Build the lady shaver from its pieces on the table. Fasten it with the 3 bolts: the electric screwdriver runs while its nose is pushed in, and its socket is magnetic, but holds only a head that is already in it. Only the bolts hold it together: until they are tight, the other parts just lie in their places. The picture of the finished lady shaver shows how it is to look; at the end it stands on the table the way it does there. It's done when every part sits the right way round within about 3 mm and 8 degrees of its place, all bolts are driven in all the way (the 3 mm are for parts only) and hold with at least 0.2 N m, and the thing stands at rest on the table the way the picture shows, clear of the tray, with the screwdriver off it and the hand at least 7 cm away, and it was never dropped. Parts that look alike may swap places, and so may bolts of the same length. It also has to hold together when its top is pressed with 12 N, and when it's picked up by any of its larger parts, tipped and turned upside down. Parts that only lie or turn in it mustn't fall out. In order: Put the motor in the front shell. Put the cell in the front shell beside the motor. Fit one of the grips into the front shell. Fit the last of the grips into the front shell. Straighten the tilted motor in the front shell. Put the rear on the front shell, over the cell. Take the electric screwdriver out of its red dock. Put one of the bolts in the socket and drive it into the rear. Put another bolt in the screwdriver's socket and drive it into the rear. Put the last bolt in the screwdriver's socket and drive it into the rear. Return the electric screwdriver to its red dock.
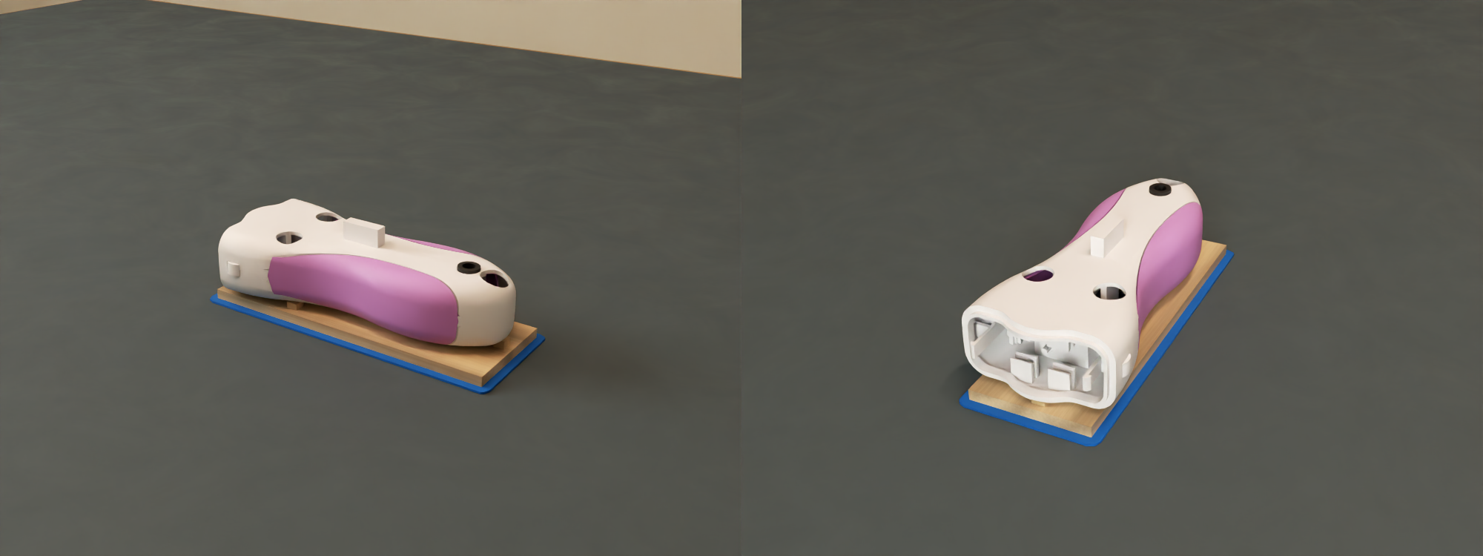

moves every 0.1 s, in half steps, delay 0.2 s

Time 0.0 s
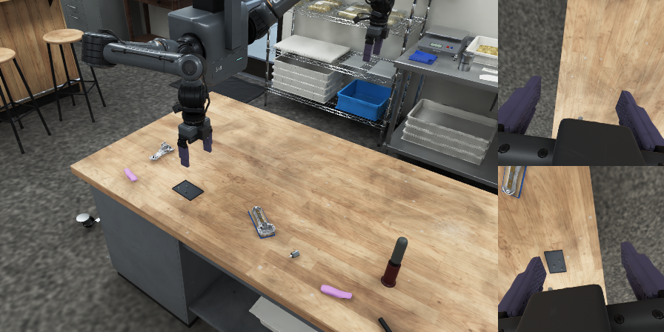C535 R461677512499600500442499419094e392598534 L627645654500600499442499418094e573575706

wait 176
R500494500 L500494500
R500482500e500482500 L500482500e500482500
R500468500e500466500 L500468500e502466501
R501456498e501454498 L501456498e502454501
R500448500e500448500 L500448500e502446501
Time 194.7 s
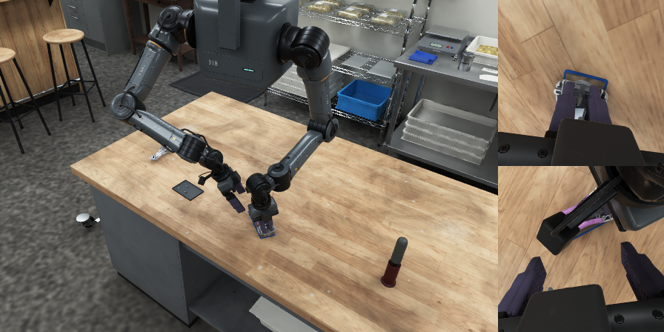C535 R498735527549587500501499400094e397659559 L521757513517598505407518468017e571682573

L500500500500500500497
hold
L500500500500500500497
hold
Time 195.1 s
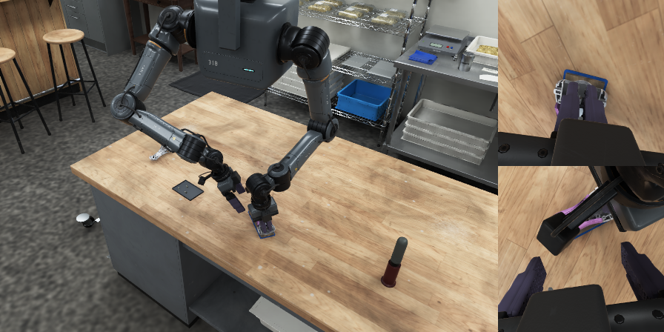C535 R498735527549587500501499400094e397659559 L521757513517598505407518468010e571682573

hold
hold
L500500500500500500497
hold
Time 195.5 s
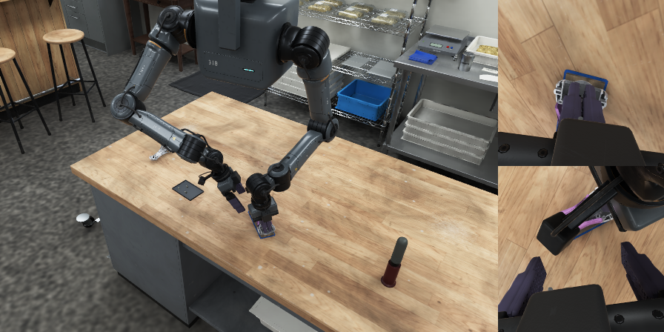C535 R498735527549587500501499400094e397659559 L521757513517598505407518468006e571682573

hold
L500500500500500500506
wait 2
L500500500498500503500
L500500500497500508500
L500500500497500510500
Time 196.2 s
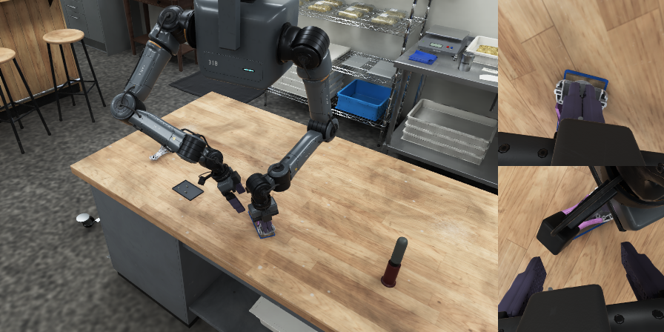C535 R498735527549587500501499400094e397659559 L521757513517598505407518468006e571682573

L497502500496500512500
L498502499496500512500
L498500499496500512500
L498500499495500511500
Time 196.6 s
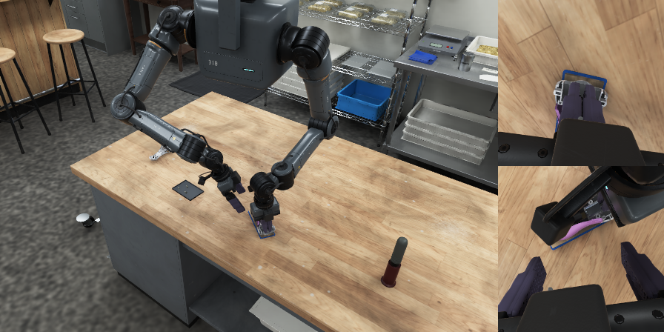C535 R498735527549587500501499400094e397659559 L521757513510599503406510468006e571680576

L500502500496500509500
L500502500497500510500e502496511
L497502500497500510500
L500502500497500510500
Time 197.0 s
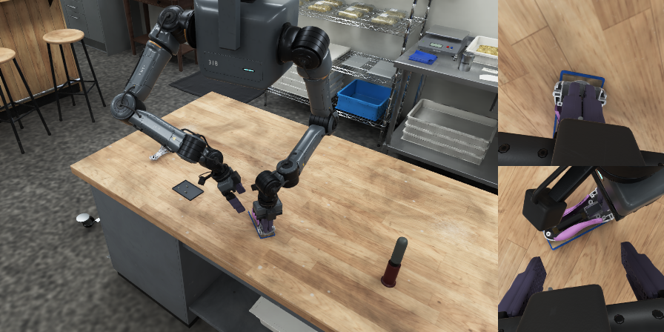C535 R498735527549587500501499400094e397659559 L521757513501600500405501468006e572679581

L500502500496500512500
L500502500495498511500
L500502500495500511500
L501502498496500512500
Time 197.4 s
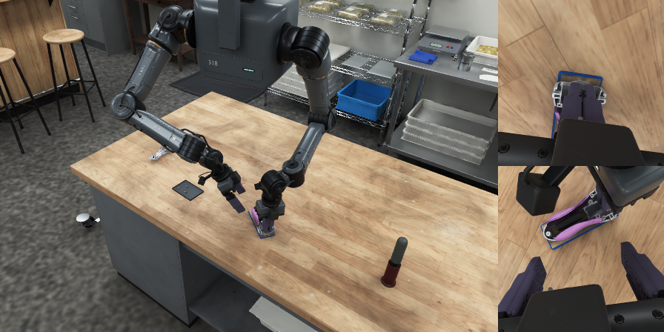C535 R498735527549587500501499400094e397659559 L521757513492600497406492468006e571678585

L498502499497500510500
L498502499498500506500
hold
hold
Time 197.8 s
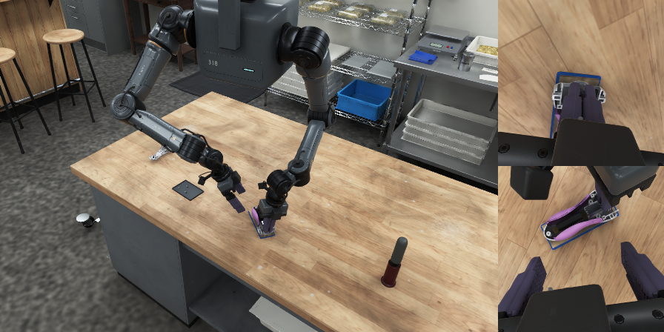C535 R498735527549587500501499400094e397659559 L521757513484599494407483468006e570677588

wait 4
L498502499500500500514
L498502499500500500507
hold
hold
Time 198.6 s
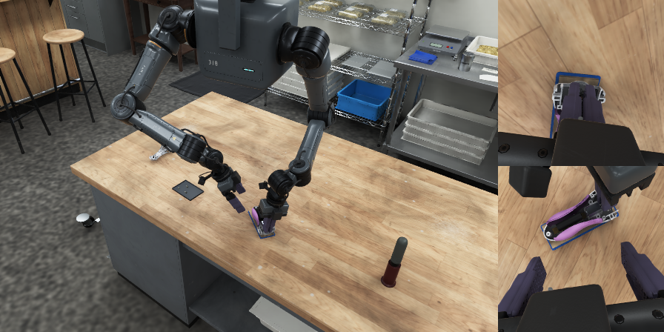C535 R498735527549587500501499400094e397659559 L521757513483598494407482468006e570677588

hold
hold
L501498498
L501494498
L500488500
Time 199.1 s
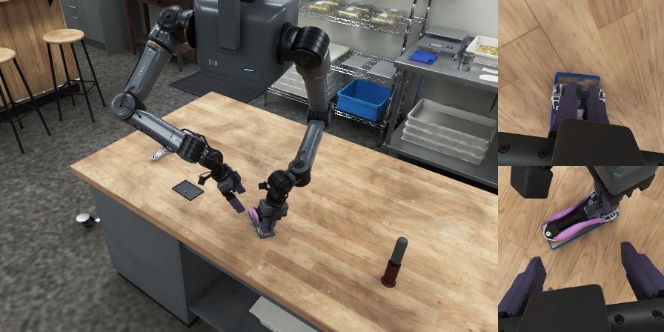C535 R498735527549587500501499400094e397659559 L520757513483598494407482468013e570677588

L500484503
L500486503500500497517
L502486501502500494500
L503484500504500488500
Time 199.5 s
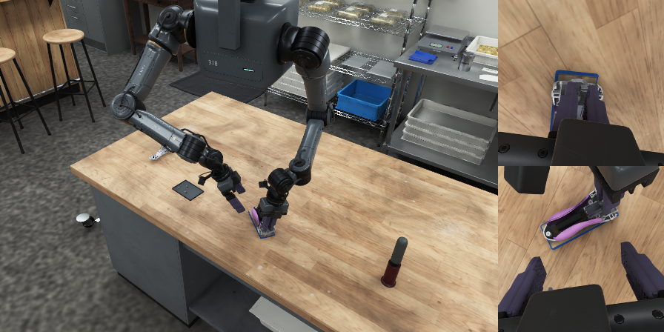C535 R498735527549587500501499400094e397659559 L521755513483598494407482468013e569677589

L498482499504500483500
L500480500506500482500
L500484500506500485500
L497488500505500489500
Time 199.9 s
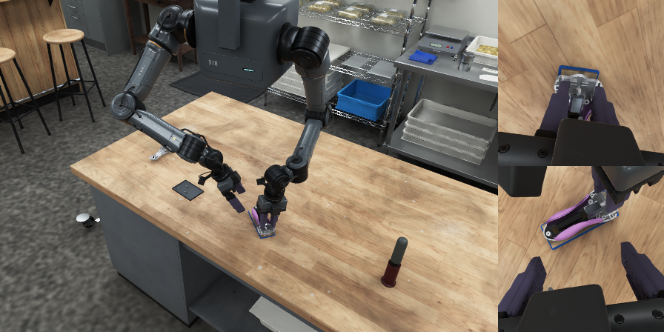C535 R498735527549587500501499400094e397659559 L521751513491600496406490468030e568678588

L498494499502500494500
hold
hold
L499500502
